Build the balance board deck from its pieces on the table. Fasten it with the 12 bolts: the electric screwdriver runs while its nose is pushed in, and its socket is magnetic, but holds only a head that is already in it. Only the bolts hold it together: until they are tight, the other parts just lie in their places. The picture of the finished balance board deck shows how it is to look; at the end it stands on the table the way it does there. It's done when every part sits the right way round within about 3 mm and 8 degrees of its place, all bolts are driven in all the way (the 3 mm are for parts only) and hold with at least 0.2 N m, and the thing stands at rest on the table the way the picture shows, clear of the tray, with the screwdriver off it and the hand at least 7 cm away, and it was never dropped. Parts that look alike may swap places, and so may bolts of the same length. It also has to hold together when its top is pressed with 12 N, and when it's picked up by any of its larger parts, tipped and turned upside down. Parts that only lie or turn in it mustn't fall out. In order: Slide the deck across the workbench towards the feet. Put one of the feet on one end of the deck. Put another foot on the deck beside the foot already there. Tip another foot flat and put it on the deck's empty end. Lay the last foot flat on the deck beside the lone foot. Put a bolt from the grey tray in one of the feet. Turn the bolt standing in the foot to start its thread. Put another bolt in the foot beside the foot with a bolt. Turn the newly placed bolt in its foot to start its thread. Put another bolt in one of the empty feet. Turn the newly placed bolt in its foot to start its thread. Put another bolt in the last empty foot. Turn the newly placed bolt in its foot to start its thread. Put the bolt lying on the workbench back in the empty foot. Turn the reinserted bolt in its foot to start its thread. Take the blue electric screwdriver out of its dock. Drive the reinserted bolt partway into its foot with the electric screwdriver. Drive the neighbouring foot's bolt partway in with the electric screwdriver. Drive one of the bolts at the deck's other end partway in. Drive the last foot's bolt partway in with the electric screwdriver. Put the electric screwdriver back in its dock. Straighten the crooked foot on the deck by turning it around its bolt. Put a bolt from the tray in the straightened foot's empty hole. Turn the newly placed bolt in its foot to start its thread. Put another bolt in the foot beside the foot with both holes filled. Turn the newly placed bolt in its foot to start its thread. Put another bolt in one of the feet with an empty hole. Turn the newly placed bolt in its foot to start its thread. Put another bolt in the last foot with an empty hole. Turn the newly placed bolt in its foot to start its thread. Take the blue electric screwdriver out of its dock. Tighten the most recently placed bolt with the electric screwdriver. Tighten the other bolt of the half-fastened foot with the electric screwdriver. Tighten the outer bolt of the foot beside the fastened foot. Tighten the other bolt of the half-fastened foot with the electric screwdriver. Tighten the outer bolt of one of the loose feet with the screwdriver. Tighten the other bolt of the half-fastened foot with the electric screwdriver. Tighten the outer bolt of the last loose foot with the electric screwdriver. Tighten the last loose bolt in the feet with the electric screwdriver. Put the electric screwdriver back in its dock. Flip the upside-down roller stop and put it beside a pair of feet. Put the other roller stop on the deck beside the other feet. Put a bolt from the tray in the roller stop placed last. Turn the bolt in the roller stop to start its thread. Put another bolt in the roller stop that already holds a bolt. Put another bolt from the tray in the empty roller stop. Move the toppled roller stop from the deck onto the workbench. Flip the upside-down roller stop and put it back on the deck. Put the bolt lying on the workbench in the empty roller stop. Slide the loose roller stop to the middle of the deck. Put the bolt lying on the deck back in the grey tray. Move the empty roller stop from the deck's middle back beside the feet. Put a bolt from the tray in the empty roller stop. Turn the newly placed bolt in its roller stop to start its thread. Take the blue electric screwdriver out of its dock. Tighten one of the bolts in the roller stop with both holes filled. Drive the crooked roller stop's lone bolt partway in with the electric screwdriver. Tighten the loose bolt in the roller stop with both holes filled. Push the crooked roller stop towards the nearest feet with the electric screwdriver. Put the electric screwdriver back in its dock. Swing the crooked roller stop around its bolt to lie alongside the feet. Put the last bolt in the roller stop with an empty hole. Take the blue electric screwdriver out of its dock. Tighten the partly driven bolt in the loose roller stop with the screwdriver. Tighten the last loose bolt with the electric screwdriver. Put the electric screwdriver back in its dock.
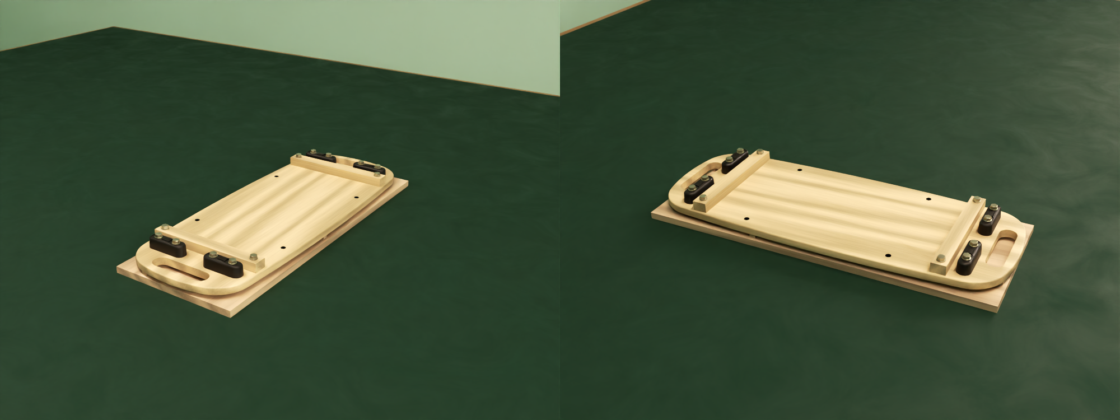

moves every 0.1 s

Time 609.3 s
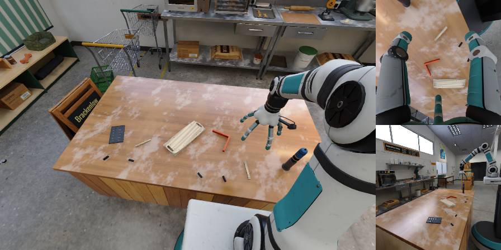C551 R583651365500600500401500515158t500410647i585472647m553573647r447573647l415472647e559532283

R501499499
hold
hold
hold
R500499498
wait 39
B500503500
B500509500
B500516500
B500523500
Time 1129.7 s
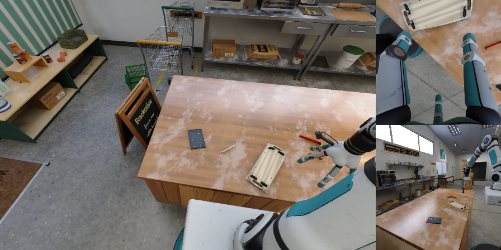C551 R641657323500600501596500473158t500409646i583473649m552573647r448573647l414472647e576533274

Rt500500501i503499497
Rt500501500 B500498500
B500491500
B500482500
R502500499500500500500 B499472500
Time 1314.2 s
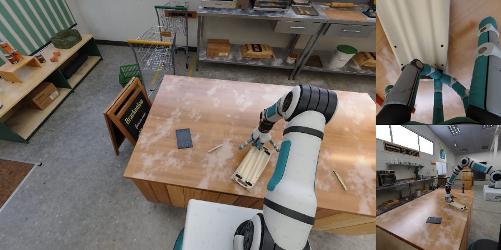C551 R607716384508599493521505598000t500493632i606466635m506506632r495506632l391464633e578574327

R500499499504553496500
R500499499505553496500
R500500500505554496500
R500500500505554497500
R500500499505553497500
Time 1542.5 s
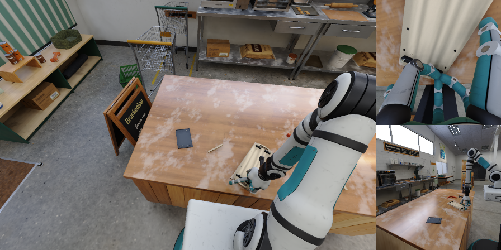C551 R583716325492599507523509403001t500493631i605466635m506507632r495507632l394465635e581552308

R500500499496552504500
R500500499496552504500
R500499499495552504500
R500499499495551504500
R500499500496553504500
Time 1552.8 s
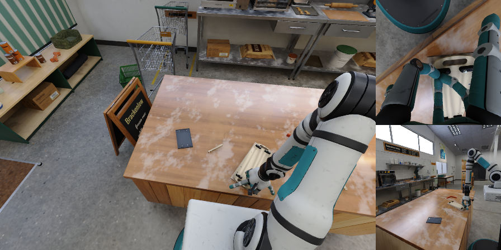C551 R583716325492599508523494597001t500492632i609464633m506507632r495507632l394466635e581552308

R500499499496552504500l501500501
R500499499496551504500
R500500499495551503500
R500500499495551503500
R500499499496551504500
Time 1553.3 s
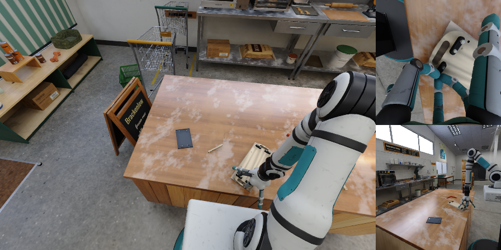C551 R583716325493600507593504537001t500492632i609464633m506507632r495507632l394466635e581553308

R500499499496551504500
R500499499496550503500
R500499499496549503500
R500499500496549503500
R500499500496549504500
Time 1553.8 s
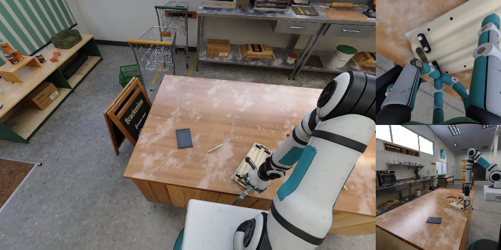C551 R583716325493600506584510447001t500492632i609464633m506507632r495507632l394466635e581552308

R499499500496550504500
R500499499496551503500
R500499499496551503500
R500499499496551503500
R500499500496551503500
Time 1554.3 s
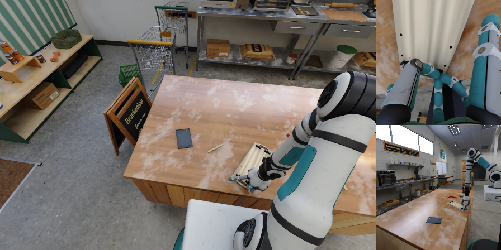C551 R583716325492599507505507400001t500492632i609464633m506507632r495507632l394466635e581552308

R500499500496551504500
R500499500496551504500
R501500500496551503500
R501500499496552503500
R501499499496553504500
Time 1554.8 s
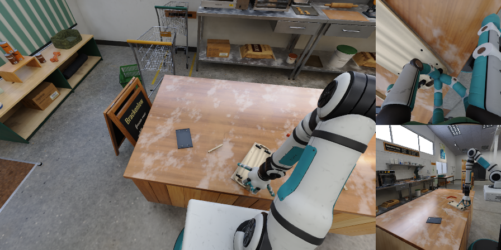C551 R583716325492599507420498439001t500492632i609464633m506507632r495507632l394466635e581552308

R501499500496545503500l499500499
R501499500498524502500t500496500i501500499m501503500r498503500l497499497
R500498499500499500500t500492501i503499497m504506500r495507501l494498495
R500496499502473498500t500490501i504499496m505507500r494508501l493498494
R500495499504456497500i504499496
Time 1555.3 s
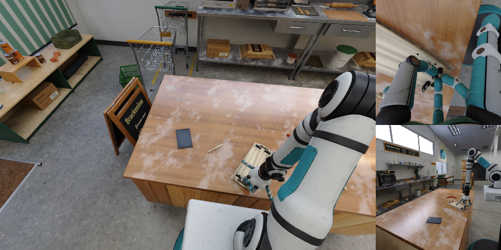C551 R583715325492599507418497443016t500483633i609465633m510513632r490513632l388464630e580552308

R500495499504449497500
R500494499504448497500i503499498
R500492499504448496500
R501492498504448496500i504499496
R501492498504448496500t500502499i500500499m499499500r501499499l500499500
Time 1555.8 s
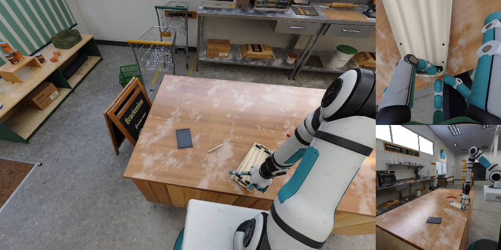C551 R583711325493600506502506400021t500481633i612464630m511515632r489515633l388464630e579549305

R501493496503449496500i498501502l501500501
R502494495501449495500i496501504l502500502
R503495494500449495500i497501503l502501502
R503496494500449495500i496501503r501499500
R502496494499450496500i499500500l501501501
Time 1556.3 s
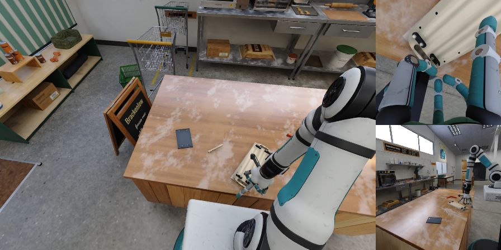C551 R585709323497600502584504445018t500483632i605466636m510514632r490514632l390464632e577546303

R502496494499455497500
R502497495499464497500t500501500
R502498496499476498500l501500500
R501499498499486499500l501500501
Rt500500501i509497492l496498496
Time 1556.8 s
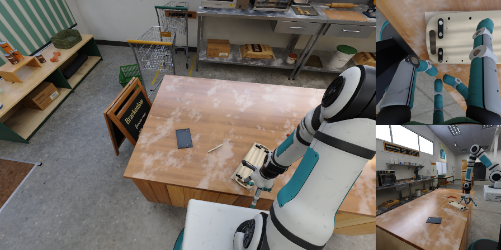C551 R585708321501600500600499493017t500484632i604466637m510514632r490513632l391465633e575545302

R500499499500499500500
Rl497499497
Ri504499496l497499497
Ri504499496
hold
Ri502499498
Ri502499498
Ri503499497
hold
hold
hold
hold
Ri503499497
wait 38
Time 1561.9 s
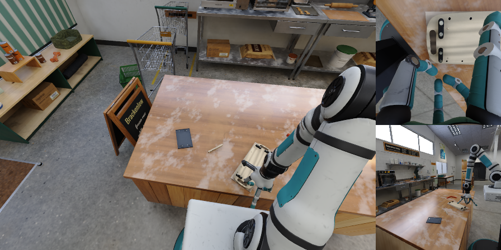C551 R585708321501600500600499493017t500484633i611464631m510514632r490513632l389464631e575545302

R501493499t500496500m501502501r498503501
R501480498t500494500m503504501r497505501
R507468498500501500500t500497500m501502500r498503500
R519462500500503500500t500496500m503504500r497504500
R529461502500505500500t500494500m504505500r496505500
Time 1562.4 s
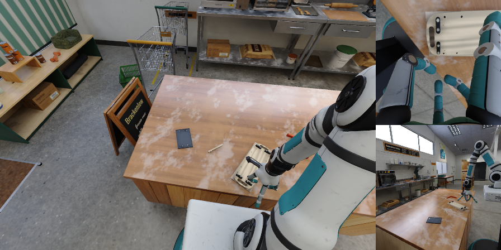C551 R589696321501600500600499491026t500479633i611464631m512517633r488517633l389464631e571537290

R533460503500505500500t500491500m506508500r494508500
R535460503500505500500t500489502m506509502r493509502
R536461502499506500500t500489506m507510506r493510506
R536461503499506500500t500491507m505508507r495507507
R534461503500505500500
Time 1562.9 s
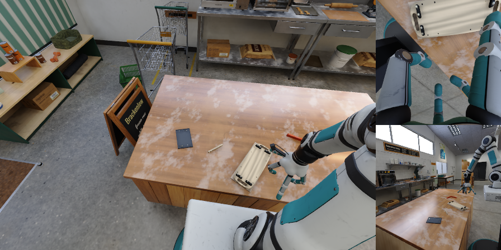C551 R606676322500600500598500481053t500465637i611464631m520528636r480528636l389464630e567531275

R532462503500505500500
R530466502499505500500t500498501
R525473501499504499500t500500499
R517482500
R509490500500501500500t500501499
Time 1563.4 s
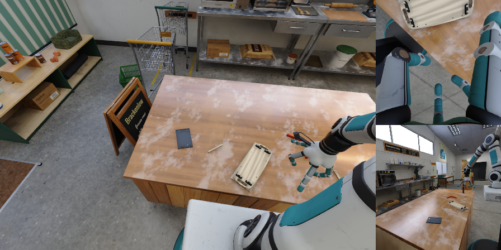C551 R622658324501600500596499473060t500462640i611464631m522531640r478531640l389464630e566530270

R504496500500501500500
hold
hold
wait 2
Rt500499501m501501501r499501501l499500499
Rt500489506i496501503m507508505r493509505l504502503
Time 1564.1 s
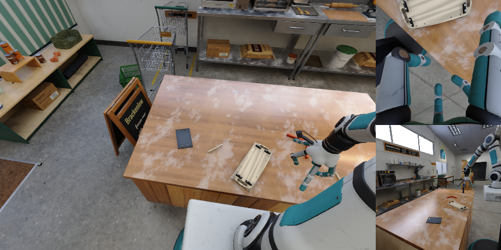C551 R623657324501600500596499472061t500461640i611464631m523532641r477531640l389464631e566530270

Rt500471510i487504510m517523509r485521509l513505510
Rt500457507i479507514m524533507r477532507l521507513
Rt500461501i480507510m522531502r478530502l519506510
Rt500476498i488504505m516522498r483524498
Rt500488498
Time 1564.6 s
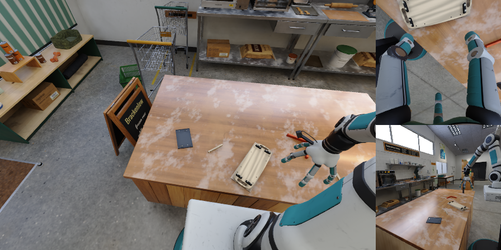C551 R623657324501600500596499472157t500412647i585472647m551570648r450569648l413472646e566530270

Rt500495499
hold
Rt500501500
B500498500
Rt500501500 B500491500
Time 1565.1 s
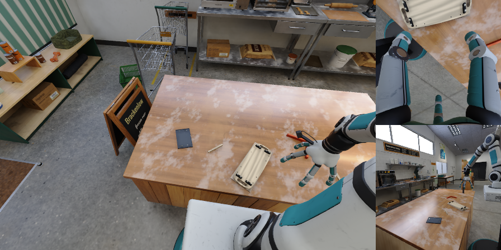C551 R623657324501600500596499472158t500410647i585472647m553573647r447573647l414472646e566530269

B500480500
B499468500
B499458500
B499449500
B500443500
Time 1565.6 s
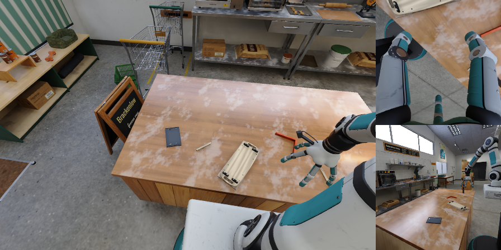C551 R623657324501600500596499472158t500410647i585472647m553573647r447573647l414472646e564530270

B499439500
B499437500
B499436500
B499438500
B499442500
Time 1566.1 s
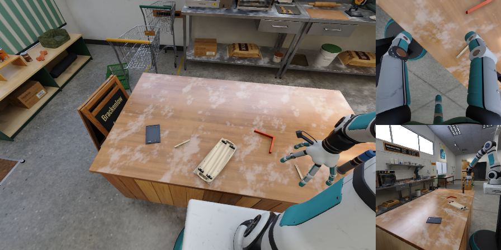C551 R623657324500600500596500473158t500410647i585472647m553573647r447573647l414472646e562530270

B499448500
B499456500
B499466500
B500477500
B500488500
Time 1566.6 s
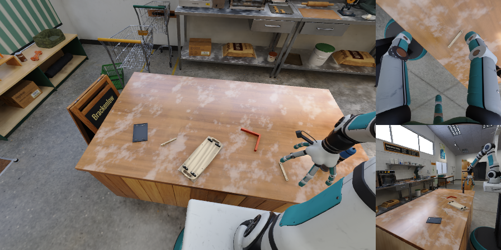C551 R622657324500600500596500472158t500410647i585472647m553573647r447573647l414472646e564530270

hold
hold
hold
hold
hold
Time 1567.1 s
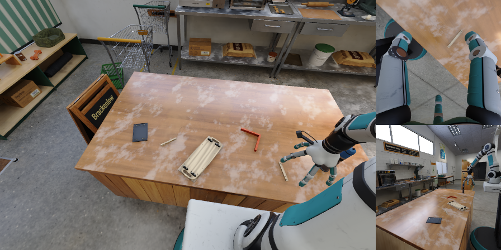C551 R623657324501600500596499472158t500410647i585472647m553573647r447573647l414472646e566530269

hold
hold
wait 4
R511500503500502500500t500503500i497501500m498497500r502497500l504501501
R530500510500504500500t500507500i494502500m496494500r504494500l508502501
R545501515500506500500t500510500i491503500m494492500r506492500l511503501
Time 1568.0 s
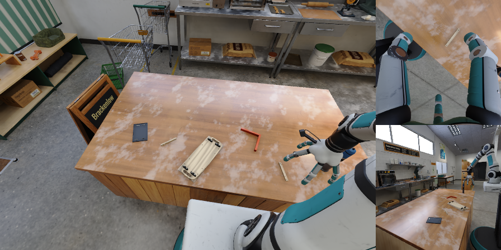C551 R626657325501600500596499471158t500412647i583473647m552571647r449571647l416473647e570531273

R550501515500507500500t500510500i490503500m494492500r506491500l511504500
R549500515500507500500t500508499i490503499m494492499r506491499l510503499
R548498516501507500500t500506499i490503499m494492499r506491499l509503499
R548499518501507499500t500505500i490503500m494492500r506491500l509503500
R548500518500506499500t500506500i490503500m494492500r506491500l510503500
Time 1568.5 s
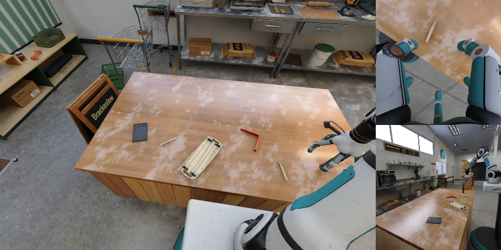C551 R655657335500600500590500457126t500426646i567478646m541557647r459556646l433478647e587540283

R548500517500506499500t500507500i489504500m494491500r507491500l511504500
R549500515500507499500t500508500i489504500m493491500r507491500l511504500
R549499515501507499500t500509500i489504500m493491500r507491500l511504500
R549499515501507500500t500509500i489504500m493491500r507490500l511503500
R545499514501506500500t500509500i489504500m493490500r507490500l511504500
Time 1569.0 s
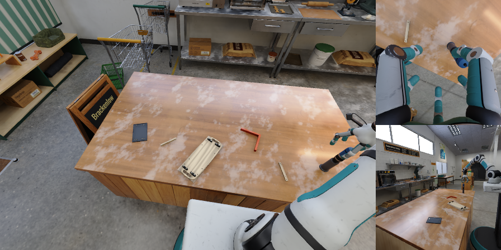C551 R679658344500600500585500448100t500437647i553483647m533546647r468545646l447483647e604556291

R540500513500505499500t500508500i490503500m493491500r506492500l510503500
R531499511500504499500t500509500i495501500m497496500r503496500l505502500
R521499507500503499500t500510500i496501500m497496500r502497500l504501500
R511498504501502499500t500511500
R503498501t500507499i488504497m492489497r507490497l513504497
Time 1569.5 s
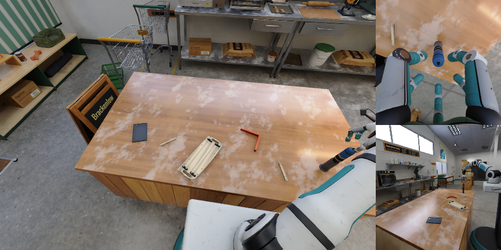C551 R697658350499600500580501441074t500453647i542486647m526536647r474535646l458486647e614571296

Rt500518495i473509490m483477490r517477490l527509490
Rt500526489i463512481m477468481r523469481l537512481
Rt500498502i509497503m506508503r494508503l490497503
Rt500488505m514518508l478493508
hold
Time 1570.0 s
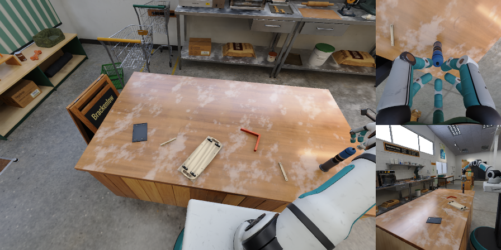C551 R697658350500600500580500440048t500463645i528491644m517524644r482524644l471491644e614571296

Rt500494501
hold
hold
hold
Rm500501500
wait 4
R499504499t500503500i497501500m498497500r502497500l503501500
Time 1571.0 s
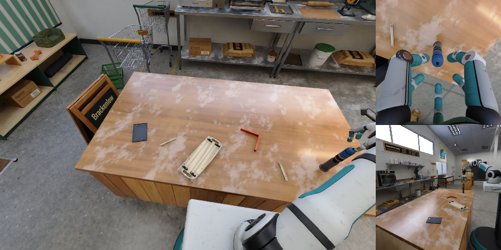C551 R697658350500600500580500440070t500457646i541487647m525535647r475535647l459487647e614571296

R499515499t500504500i496501500m497496500r503496500l504501500
R499525500t500502500i499500500m499499500r501499500l501500500
R499530500t500507498i488504497m493491497r507491497l511504497
R498531500500500499500t500517494i475508490m485480490r515480490l524508490
R498532498t500524490i467511483m480472483r520472483l533511483
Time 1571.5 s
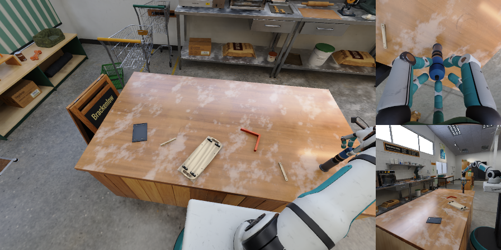C551 R697671350500600500580500440047t500467644i529491644m518525644r482525644l471491644e616576297

R498530498t500495502i507498502m504506502r496506502l493498502
R498531498t500487505i516495506m511514507r490514507l485495507
R497538498t500485506i518494507m513517508r487517508l482494508
R500520500t500494502i510497503m506508503r494508503l491497503
R499505499t500499501i502499501m501502501r499501501l499499501
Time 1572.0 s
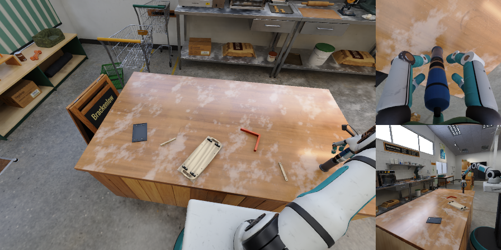C551 R697686350500600500580500440064t500460647i539488647m524533647r476533647l461488647e618582299

R498500499t500502500i498500500m499498500r501498500l502500500
hold
Rm499499499
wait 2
R499500499t500502499i498501499m499499500r502498499l503501499
R499502499t500506498i493503498m496494499r505494498l508503498
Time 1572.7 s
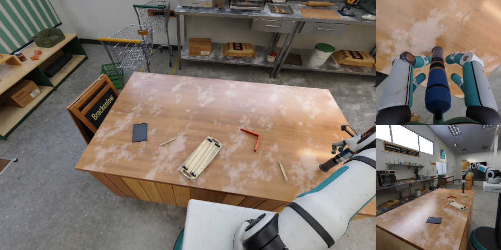C551 R697687350500600500580500440058t500463647i536488646m522530646r478530647l464488647e618582299

R500505499t500511496i486505495m492489496r509488495l514505495
R500505499t500515494i481506492m488484492r512484492l519506492
R499505499t500496501i503499501m502503501r497503501l496499501
R499505499500500500500t500491503i510497504l490497504
R499506498t500489504i513496505m508511505r491512505l488495505
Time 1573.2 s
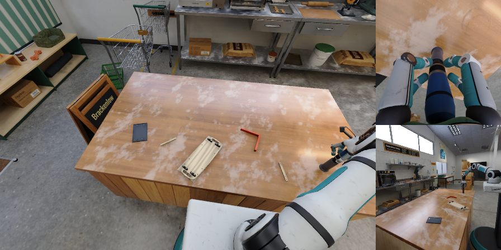C551 R697689350500600500580500440046t500467645i529491645m518524645r482524645l470491645e619584299

Rt500496502i506498502m504505502r496505502l494498502
Rr499502501l499499500
Rt500501500
Ri499500500
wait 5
R499501500
hold
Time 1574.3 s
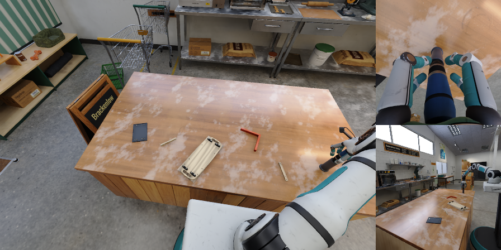C551 R697690350500600500580500440056t500464647i534489646m521529647r478529647l465489647e619584299

R498501499
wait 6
Rt500503500i498501500m498498500r502497500l503501500
Rt500506500i495501500m497496500r503496500l505502500
Rr503496500
Rt500506500i495501500m497496500r503496500l505502500
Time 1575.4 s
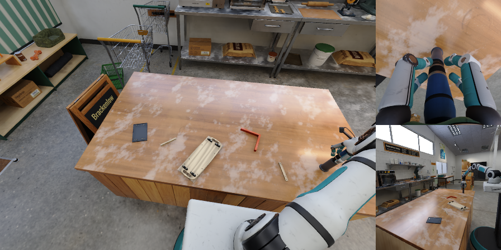C551 R697690350500600500580500440048t500469647i531490647m519526647r481526647l469490647e619584300

Rt500506500i495502500m497496500r503496500l505502500
Rt500506500m497496500r503496500l505502500
Rt500501500i495502500m497496500r503496500l505502500
Rt500500499i495502500m497496500r503495500l505501500
Ri495502500m497496500r503495500l501500500
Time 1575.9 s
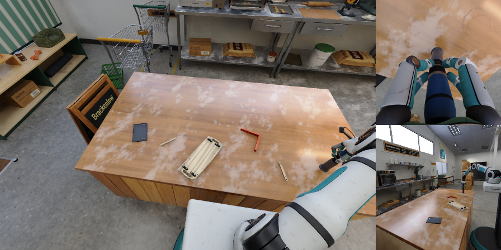C551 R697690350500600500580500440038t500472647i525492647m516522647r484521647l474492647e619584299

Ri495502500m497496500r504495500
Ri500500499m497496500r504495500
Ri500500499m497496500r501499499
Ri497501499m499499500r502498499l502501499
Rt500511495i483506492m491488492r510487491l516505492
R498499499t500523488i468511480m482476480r520474479l531510481
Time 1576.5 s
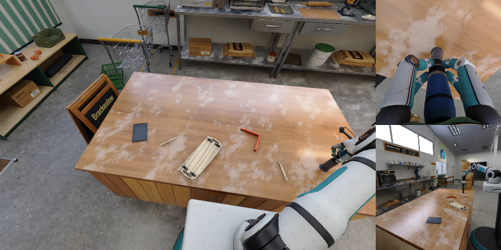C551 R697690350500600500580500440032t500471647i523492647m512517647r487518647l474492647e619584300

R498496499t500532480i458514466m476466465r526465464l542514467
R499491499m476467466l540513468
R499484499
R500476499t500529481l540511468
R500469500r524465465
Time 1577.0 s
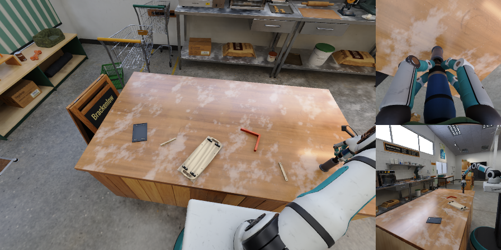C551 R697685350500600500580500440028t500474646i521493646m512516646r488517646l476493646e618581299

R500464500
R499463500
R499464499
R499467499
R499474499
